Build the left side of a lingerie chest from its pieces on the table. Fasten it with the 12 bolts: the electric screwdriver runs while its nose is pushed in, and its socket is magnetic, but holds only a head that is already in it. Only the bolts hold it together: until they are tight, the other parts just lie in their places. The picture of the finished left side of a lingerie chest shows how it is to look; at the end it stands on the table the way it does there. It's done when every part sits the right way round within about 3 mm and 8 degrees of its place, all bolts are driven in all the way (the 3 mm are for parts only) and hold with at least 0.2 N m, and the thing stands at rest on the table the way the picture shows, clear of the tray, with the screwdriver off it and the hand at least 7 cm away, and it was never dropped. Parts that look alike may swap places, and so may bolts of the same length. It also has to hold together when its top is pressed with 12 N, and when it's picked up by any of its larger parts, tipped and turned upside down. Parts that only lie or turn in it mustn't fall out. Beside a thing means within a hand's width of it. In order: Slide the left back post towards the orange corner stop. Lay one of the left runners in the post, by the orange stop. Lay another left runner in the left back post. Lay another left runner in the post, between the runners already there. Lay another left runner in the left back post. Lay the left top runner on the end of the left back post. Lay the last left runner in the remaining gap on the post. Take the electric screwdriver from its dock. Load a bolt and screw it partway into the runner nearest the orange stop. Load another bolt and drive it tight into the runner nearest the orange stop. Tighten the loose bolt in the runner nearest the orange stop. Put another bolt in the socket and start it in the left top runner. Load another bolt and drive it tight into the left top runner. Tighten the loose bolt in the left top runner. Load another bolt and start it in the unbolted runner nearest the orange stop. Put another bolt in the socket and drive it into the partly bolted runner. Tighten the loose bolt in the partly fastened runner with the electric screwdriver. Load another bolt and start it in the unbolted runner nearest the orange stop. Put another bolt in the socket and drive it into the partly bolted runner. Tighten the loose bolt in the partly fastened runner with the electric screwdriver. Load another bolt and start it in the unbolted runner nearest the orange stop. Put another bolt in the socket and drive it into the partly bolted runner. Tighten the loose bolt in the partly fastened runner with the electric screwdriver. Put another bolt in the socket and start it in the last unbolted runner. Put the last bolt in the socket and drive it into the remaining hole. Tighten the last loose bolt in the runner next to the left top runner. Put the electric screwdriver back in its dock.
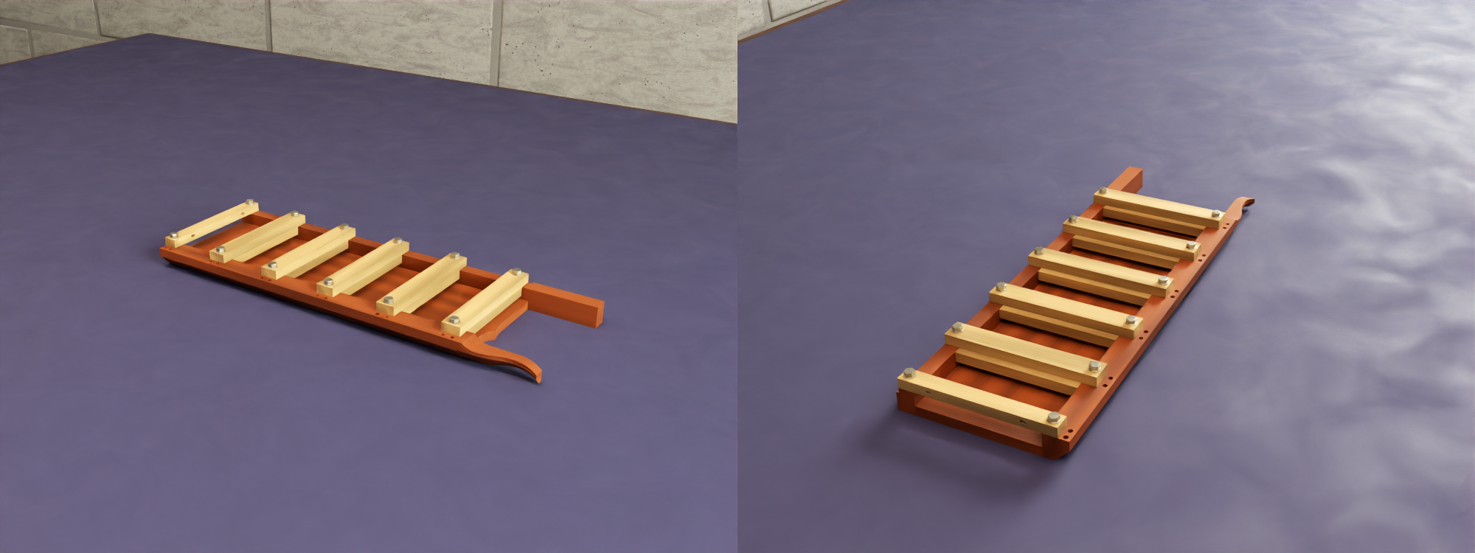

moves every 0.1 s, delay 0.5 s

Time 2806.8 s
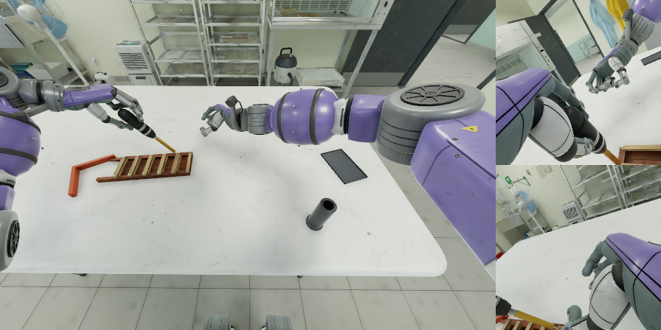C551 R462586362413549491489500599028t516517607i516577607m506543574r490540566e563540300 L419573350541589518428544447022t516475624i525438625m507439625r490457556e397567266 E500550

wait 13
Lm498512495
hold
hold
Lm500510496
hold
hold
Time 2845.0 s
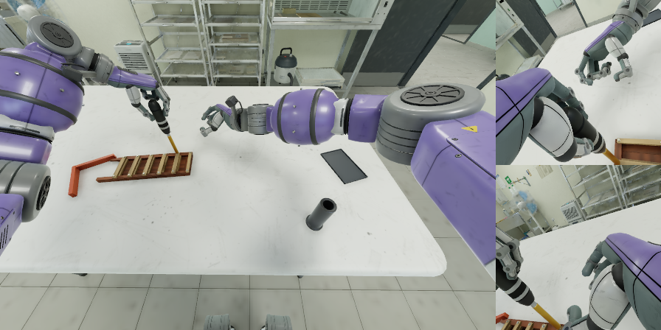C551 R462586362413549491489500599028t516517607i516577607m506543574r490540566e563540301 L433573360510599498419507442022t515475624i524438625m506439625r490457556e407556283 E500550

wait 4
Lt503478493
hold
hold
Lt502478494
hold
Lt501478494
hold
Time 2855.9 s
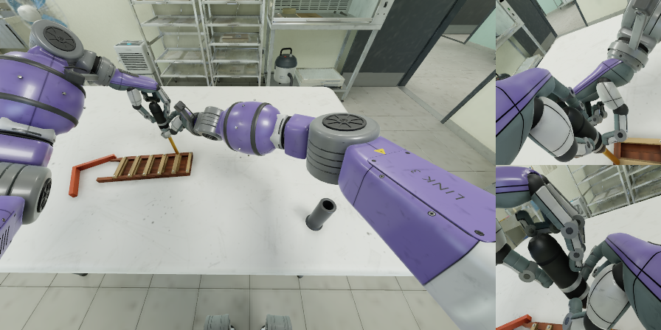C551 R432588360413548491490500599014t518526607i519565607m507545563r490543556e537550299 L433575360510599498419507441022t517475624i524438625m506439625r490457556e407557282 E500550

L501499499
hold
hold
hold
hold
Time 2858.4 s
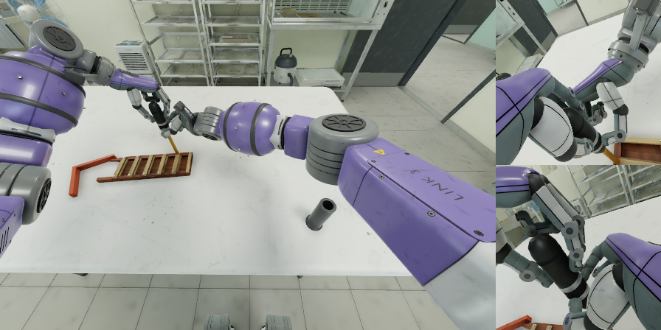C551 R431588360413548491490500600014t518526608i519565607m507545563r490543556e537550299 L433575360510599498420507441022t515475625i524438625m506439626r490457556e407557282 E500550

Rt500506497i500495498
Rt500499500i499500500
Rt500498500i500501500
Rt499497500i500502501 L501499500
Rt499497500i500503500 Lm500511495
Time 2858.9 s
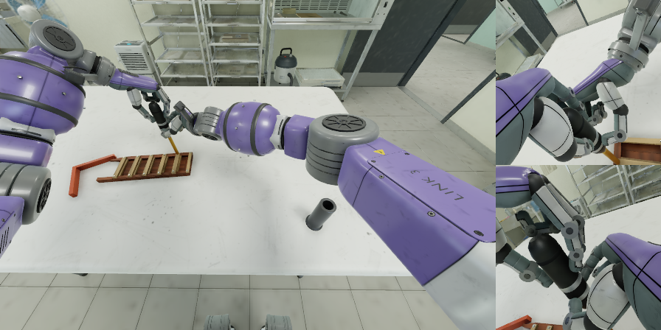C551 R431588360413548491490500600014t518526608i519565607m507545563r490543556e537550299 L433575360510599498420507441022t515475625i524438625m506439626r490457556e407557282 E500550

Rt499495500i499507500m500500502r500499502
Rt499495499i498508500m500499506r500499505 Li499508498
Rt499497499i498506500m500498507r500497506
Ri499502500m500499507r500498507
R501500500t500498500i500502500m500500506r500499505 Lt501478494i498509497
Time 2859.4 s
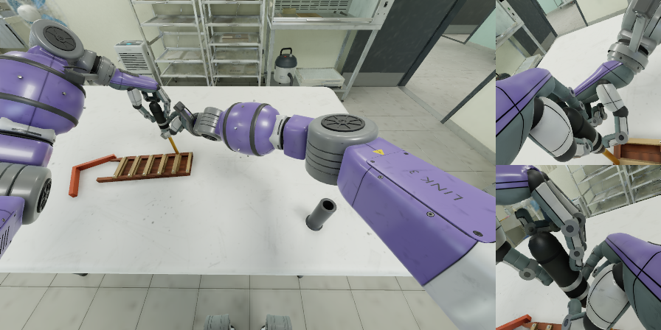C551 R431588360413548491490500599018t517523608i518568607m507545563r490543556e537550299 L433575360510599498419507441022t514475624i524438625m506439626r490457556e407557282 E500550

R504500501i500502500r500500504
R508500501t500498500
R514500502m500500501
R521501502 L498499499500500499500
R527502503 L489499495502500493500t502478493
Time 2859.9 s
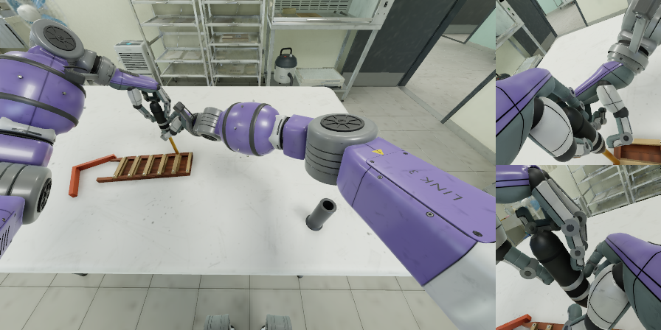C551 R431588360413549491490500599026t516518607i516575607m507543571r490540564e537550299 L433575360510599498419507441022t514475624i524438625m506438626r490457556e407557282 E500550

R528502503 L477500491505500486500
R518501501 L470502489507500482500
R506500499 L470504489507500482500
L472507489507500482500
R500500500 L474508490506500483500
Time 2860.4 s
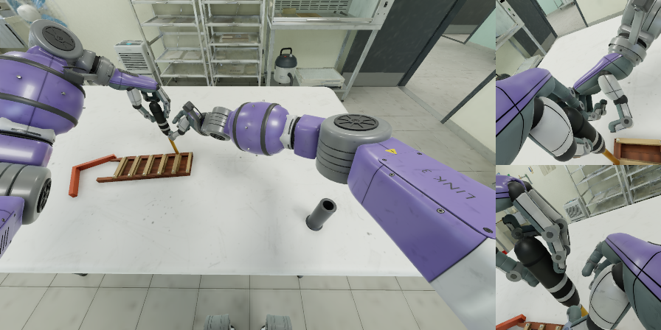C551 R440589361413549491490500600029t516516607i516577607m507543574r490540566e545551300 L432575359514599499420511441022t514475624i524438625m506438626r490457556e406558281 E500550

L483505494504500489500
L494500498
L500496500
L501493500t502479494
L501491500
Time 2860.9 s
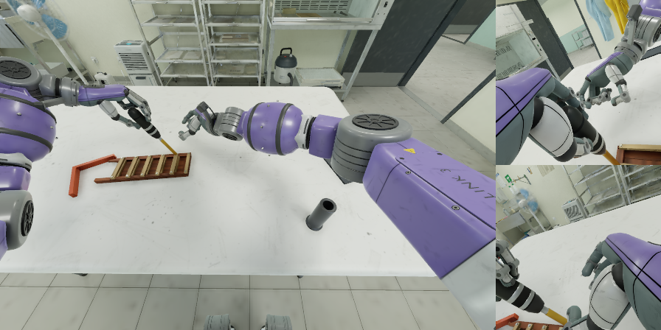C551 R444589361413548491490500599029t516516607i516577607m507543574r490540566e549551300 L420576355542590510427540444021t515474624i524437625m506438626r490457556e401563273 E500550

L501490500
L507491495499501504500m499512495
L514494490498502508500
L521494484496504512500
L525493482495504513500
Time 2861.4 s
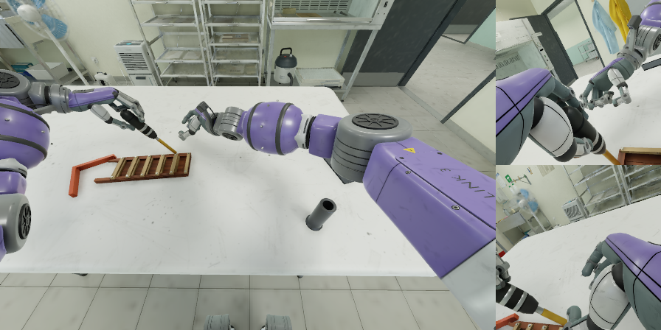C551 R444589361413549491490500599029t516516607i516577607m507543574r490540566e549550300 L417575354547587512430545445022t515475624i524437625m506438626r490457556e400564272 E500550

L527492482495504515500e494496496
L526493483496505514500
L522494484496505513500
L519495486496504511500
L516496488497503509500
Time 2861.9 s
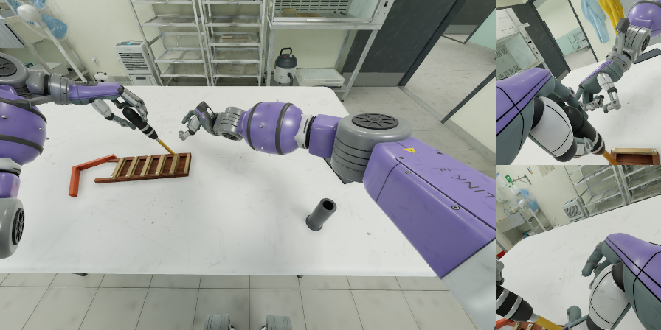C551 R444589361413548491490500599029t516516607i516577607m507543574r490540566e549550300 L425572348533594506421531447021t515475624i524437625m505438626r490457556e398564269 E500550

L512497491498502507500
R500500500 L507498494
L502499498499500501500i498510497
L500500500
hold
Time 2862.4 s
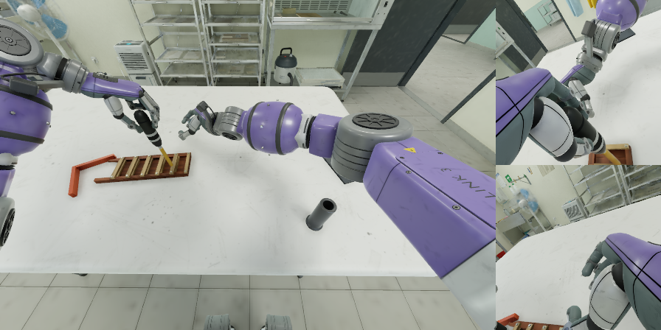C551 R444589361413548491490500599029t516516607i516577607m507543574r490540566e549550300 L435569340511599498413509451021t515475624i524437625m505438626r490457556e397562270 E500550

hold
hold
hold
Lm500512494
Lt501479494
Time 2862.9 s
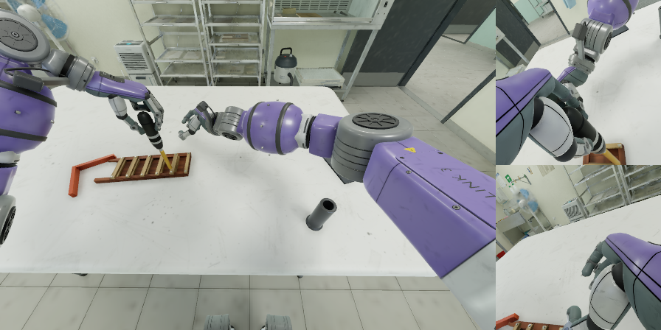C551 R444589361413549491490500599029t516516607i516577607m507543574r490540566e549550300 L436569338508600496413505451022t515475624i524437625m505438626r490457556e397561271 E500550

hold
hold
hold
hold
hold
hold
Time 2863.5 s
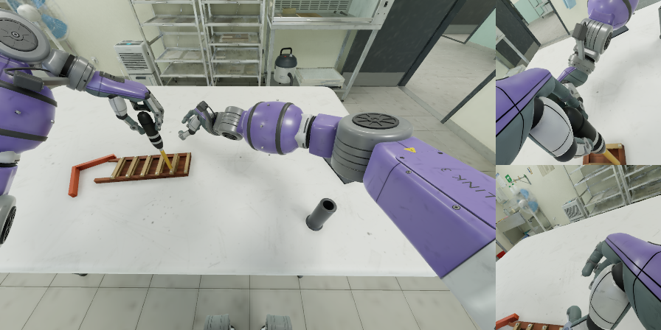C551 R444589361413549491490500599029t516516607i516577607m507543574r490540566e549550300 L436569338508600496413505452021t515475624i524437625m505439626r490457556e397561271 E500550

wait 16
Lm500511495
hold
hold
Lt500479494
hold
hold
hold
Lt502478494
hold
hold
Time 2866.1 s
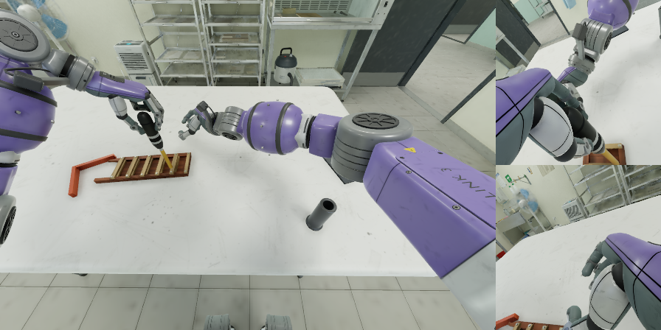C551 R444589361413548491490500599029t516516607i516577607m507543574r490540566e549550300 L436569338508600496413505452021t515475624i523438625m505439626r490457556e397561271 E500550

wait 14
Li499510496
hold
hold
Lt503478494
hold
hold
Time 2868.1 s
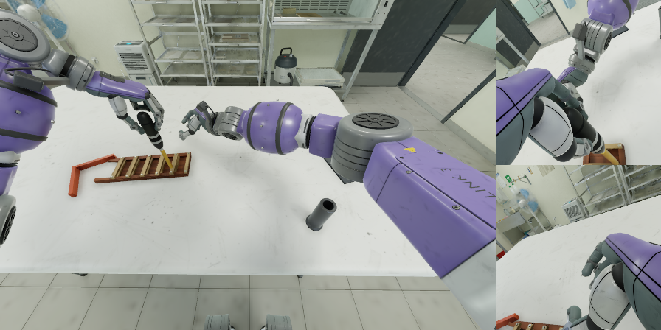C551 R444589361413548491490500599029t516516607i516577607m507543574r490540566e549550300 L436569338508600496413505452022t514475624i523438625m505439626r490457556e397561271 E500550

hold
hold
hold
hold
hold
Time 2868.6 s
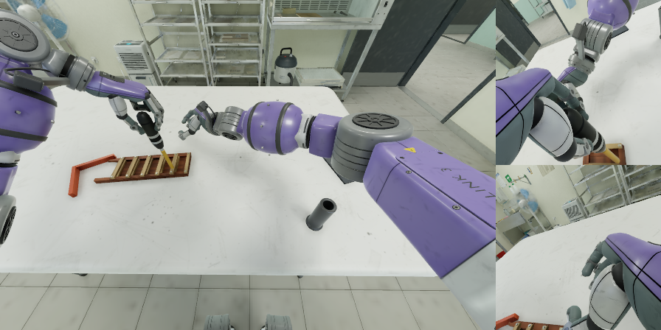C551 R444589361413548491490500599029t516516607i516577607m507543574r490540566e549550300 L436569338508600496413505452021t515475624i524438625m505439625r490457556e397561271 E500550

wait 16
Li497510497
hold
Li498510497
R503499497500499500500 L498499498501500499500
R510498490500498500500 L492498493503498497500
R519497482500496500500 L487498488505496494500
R525496476500494500500 L483498484506494491500
R527496475500493500500 L482498483507494490500
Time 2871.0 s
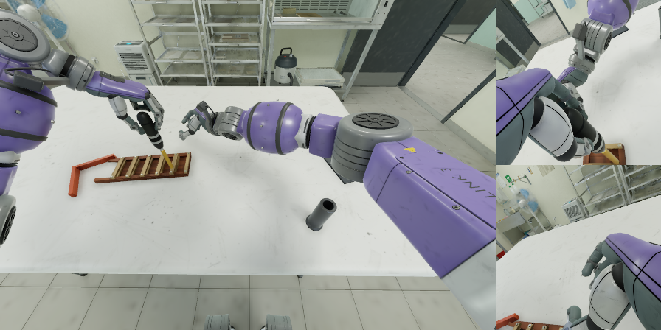C551 R444589361413548491490500599029t516516607i516577607m507543574r490540566e549550300 L436569338508600496413505452022t515475625i523438625m505439625r490457556e397561271 E500550

R526497476500493500500 L482499483508493489500
R523498479500494500500 L484501484508493489500
R517498482500496500500 L487503487507494490500
R512498487500497500500 L489505491506495492500
R506499493 L492508493505496493500
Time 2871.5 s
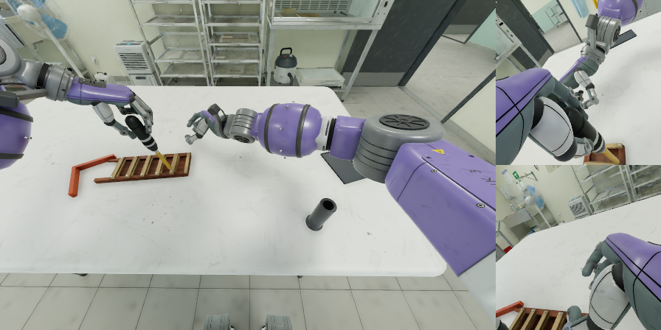C551 R454587352414549485483500599029t516516607i516577607m507543574r490540566e563549299 L430569333519598506418519447021t515475625i524438625m505439625r490457556e391565258 E500550

L494510495504497495500t501478493
L497511497502498497500
L499508500
hold
Lt501478494
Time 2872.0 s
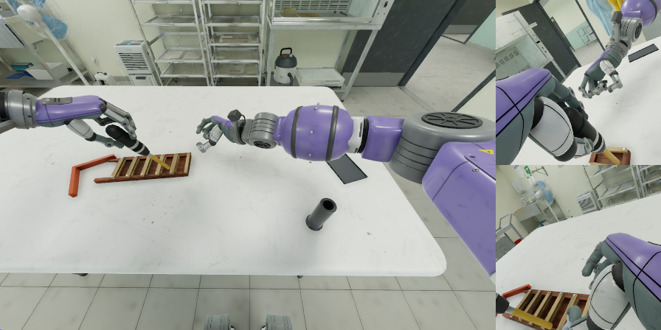C551 R462586345415549480477500597029t516516607i516577607m507543574r490540566e573547297 L425570327534592521429539442021t515475625i524438625m505439625r490457556e389573242 E500550

hold
L500500499
hold
hold
L500499500
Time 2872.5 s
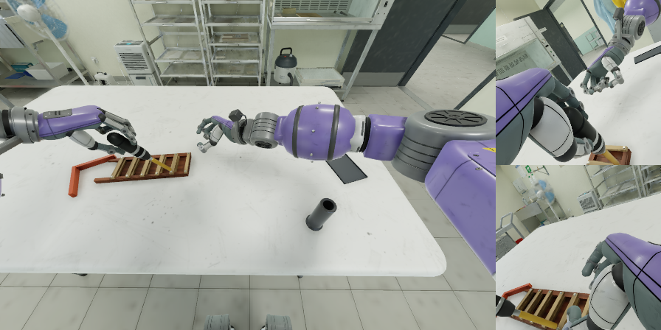C551 R462586344415549479476500597029t516516607i516577607m507543574r490540566e573547297 L424574327536590523431542442021t515475624i524438625m505439625r490457556e390576240 E500550

hold
hold
hold
hold
hold
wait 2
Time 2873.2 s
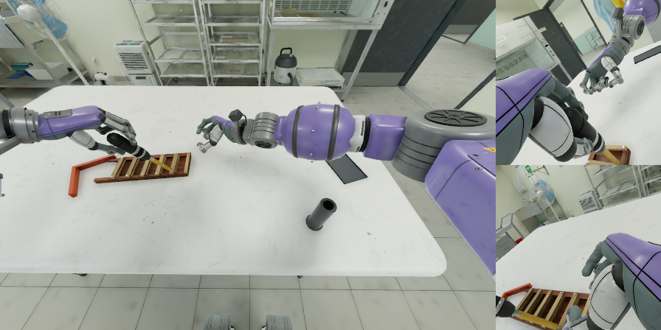C551 R462586344415549479476500597029t516516607i516577607m507543574r490540566e573547297 L424574327536591523431542442021t515475624i524438625m505439625r490457556e390576240 E500550

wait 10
Li498511496
hold
hold
Lm501511496
hold
hold
hold
Lt502477493m499511495
hold
hold
hold
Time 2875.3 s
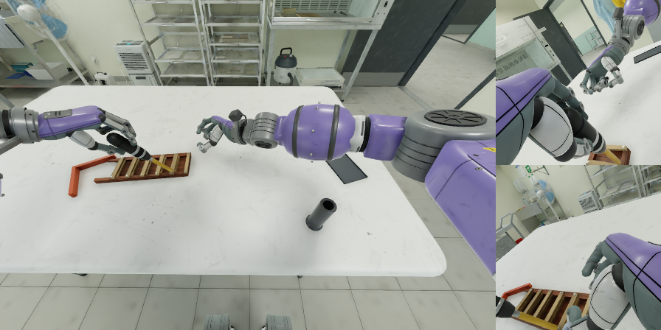C551 R462586344415549479476500597029t516516607i516577607m507543574r490540566e573547297 L424574327536591523431542442022t514475624i524438625m507439626r490457556e390576240 E500550

Lt503478494
hold
hold
hold
hold
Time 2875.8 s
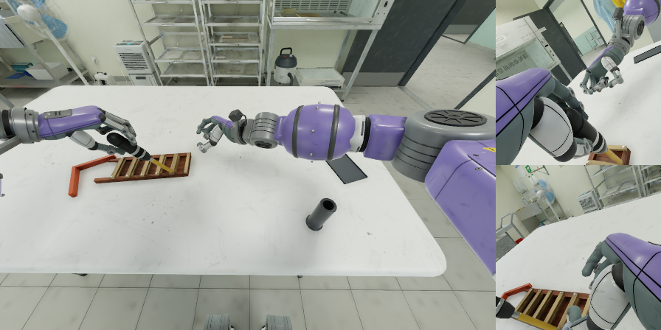C551 R462586344415549479476500597029t516516607i516577607m507543574r490540566e573547297 L424574327536591523431542442022t514475624i524438625m506439626r490457556e390576240 E500550

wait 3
L499500501
L497501501
L497502502
L497503502
hold
hold
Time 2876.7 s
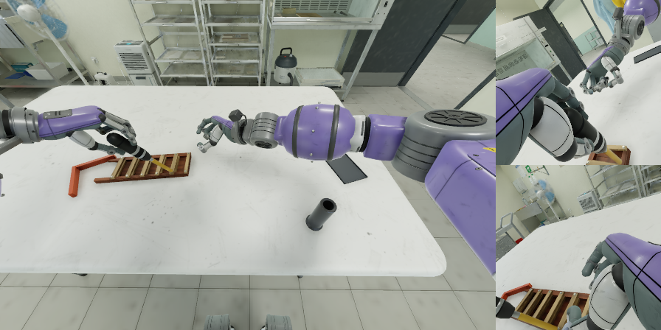C551 R462586344415549479476500597029t516516607i516577607m507543574r490540566e573547297 L424574327536591523431542442022t515475625i524438625m506439626r490457556e390576240 E500550

Li498510496
hold
Li498510497
Lt501477493
hold
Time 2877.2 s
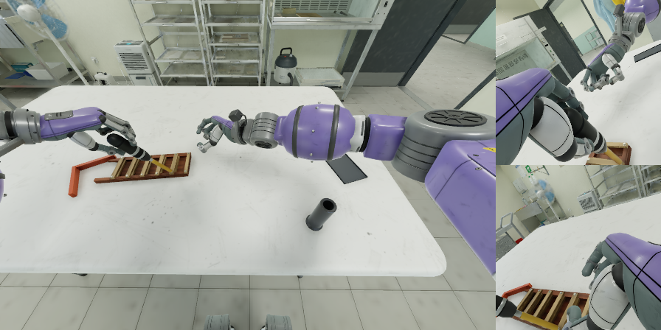C551 R462586344415549479476500597029t516516607i516577607m507543574r490540566e573547297 L423575328536591523431542442022t515475625i524438625m506439626r490457556e390576240 E500550

hold
hold
hold
hold
hold
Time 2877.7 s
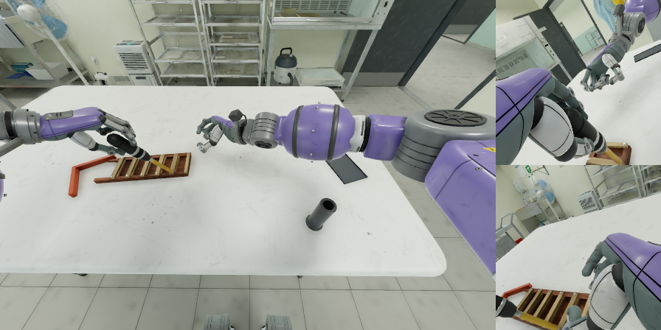C551 R462586344415549479476500597029t516516607i516577607m507543574r490540566e573547297 L423575328536591523431542442022t516475625i523438625m506439626r490457556e390576240 E500550

hold
Lt501478494
hold
hold
hold
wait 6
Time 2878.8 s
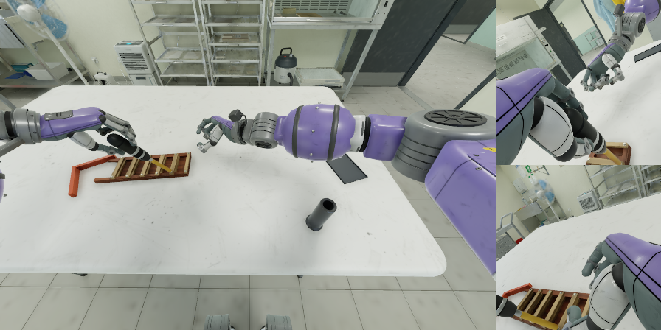C551 R462586344415549479476500597029t516516607i516577607m507543574r490540566e573547297 L423575328536591523431542442022t515475625i523438625m506439626r490457556e390576240 E500550

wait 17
L500499500
L500498501
L500498500
L500498498i499510497
hold
hold
hold
hold
hold
Lm499511495
hold
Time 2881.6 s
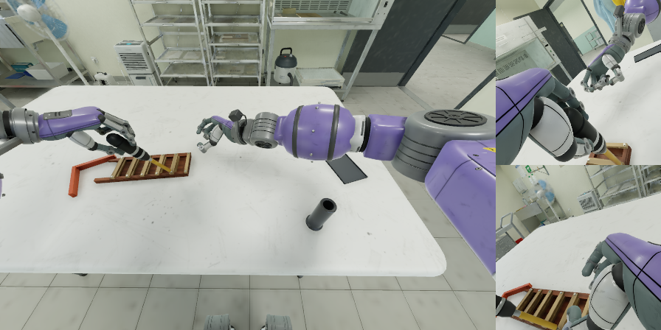C551 R462586344415549479476500597029t516516607i516577607m507543574r490540566e573547297 L423575327536591523431542442022t515475625i524438625m506439626r490457556e390576240 E500550

hold
hold
hold
hold
hold
hold
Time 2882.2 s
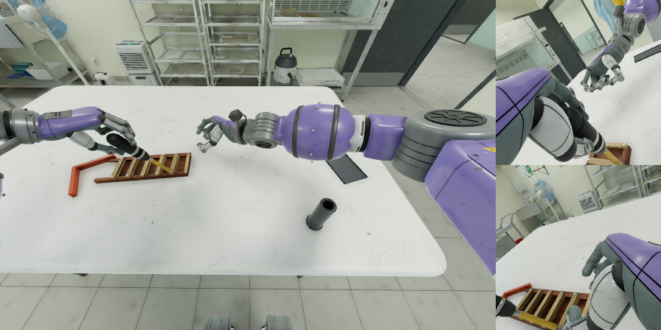C551 R462586344415549479476500597029t516516607i516577607m507543574r490540566e573547297 L423575327536591523431542442021t515475624i524438625m505439626r490457556e390576240 E500550

hold
hold
hold
hold
Li498510496
hold
Lt502478494
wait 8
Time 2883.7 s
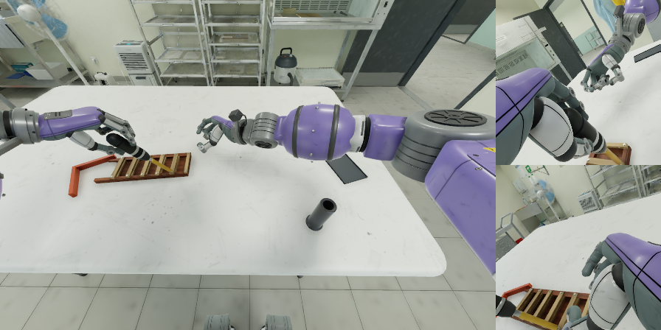C551 R462586344415549479476500597029t516516607i516577607m507543574r490540566e573547297 L423575327536591523431542442021t515475625i524438625m505439626r490457556e390576240 E500550

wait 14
L499500499
hold
L499501499
L499502499
L499502499
L500502500
hold
L501501501
hold
Lm500512495
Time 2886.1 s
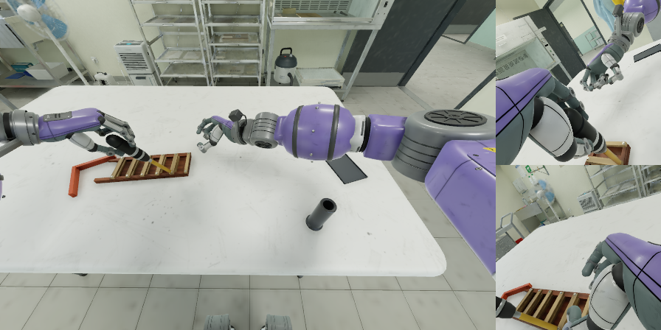C551 R462586344415549479476500597029t516516607i516577607m507543574r490540566e573547297 L422576327536591523431542442021t515475625i524438625m505439626r490457556e390576239 E500550

hold
hold
hold
Lt503477493
hold
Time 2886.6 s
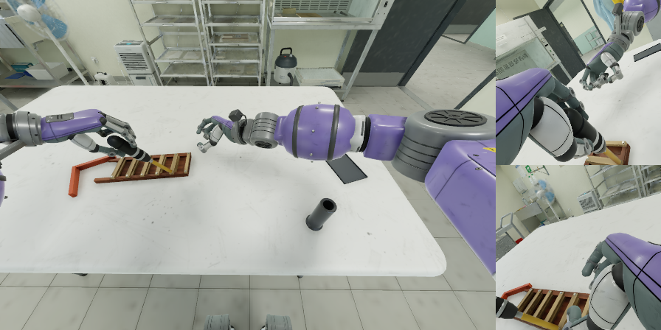C551 R462586344415549479476500597029t516516607i516577607m507543574r490540566e573547297 L422576327536590523431542442021t515475625i524438625m505439626r490457556e390577239 E500550

hold
Lm500511495
Lt501477494
hold
hold
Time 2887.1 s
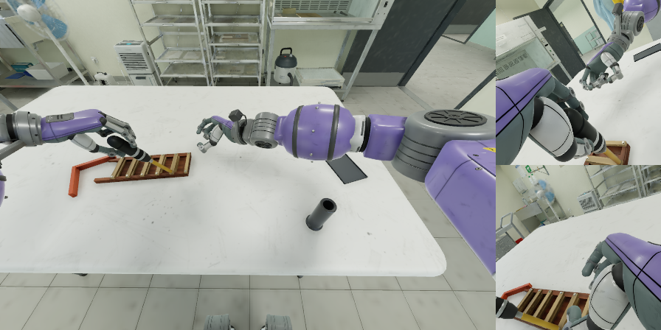C551 R462586344415549479476500597029t516516607i516577607m507543574r490540566e573547297 L422576327536591523431542442021t516476625i524438625m506440626r490457556e390577239 E500550

Lt501477493
hold
hold
Lt500477493
hold
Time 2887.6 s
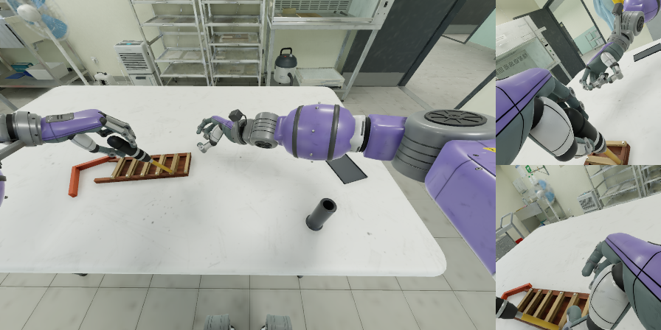C551 R462586344415549479476500597029t516516607i516577607m507543574r490540566e573547297 L422576327536591523431542442021t516476625i524438625m506440626r490457556e390577239 E500550

hold
hold
hold
hold
hold
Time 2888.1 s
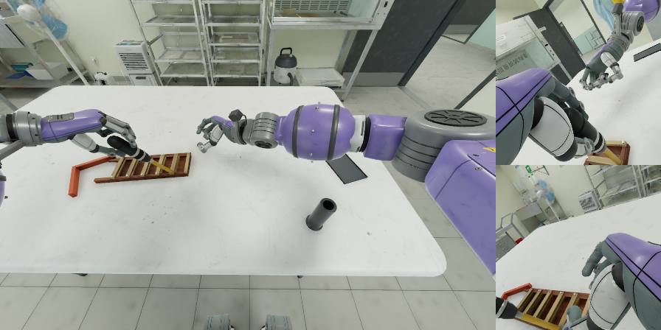C551 R462586344415549479476500597029t516516607i516577607m507543574r490540566e573547297 L422576327536591523431542442021t515476625i524438625m506439626r490457556e390577239 E500550

hold
hold
hold
hold
hold
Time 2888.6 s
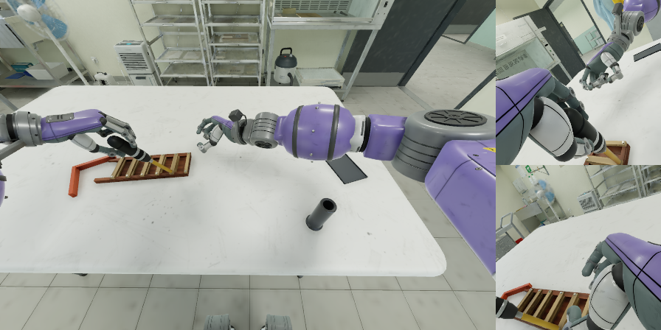C551 R462586344415549479476500597029t516516607i516577607m507543574r490540566e573547297 L422576327536591523431542442021t515475625i524438625m506439626r490457556e390577239 E500550

hold
hold
hold
hold
hold
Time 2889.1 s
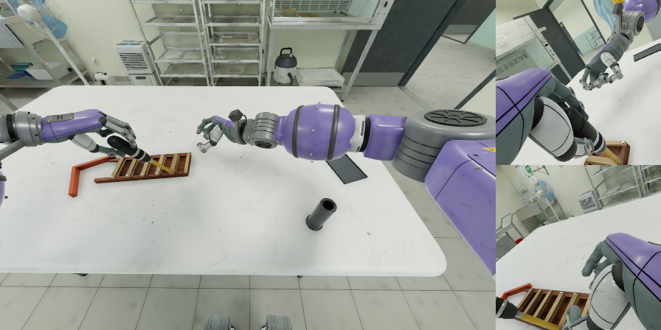C551 R462586344415549479476500597029t516516607i516577607m507543574r490540566e573547297 L422576327536591523431542442021t515475625i524438625m506439626r490457556e390577239 E500550

hold
Li498509497
hold
hold
hold
